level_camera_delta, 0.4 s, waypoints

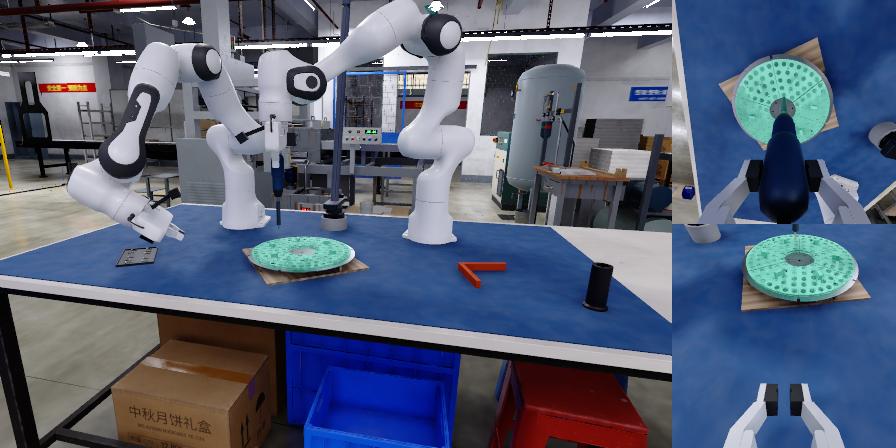R -425 289 1008, 79 57 24, 30 0 -95, 10. L -162 96 1069, 0 100 0, -4 0 100, 36. Camera 380, 0 24 97, 100 -1 0

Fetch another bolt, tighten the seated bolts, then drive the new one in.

R454506505491496526500 L566519525500500498490
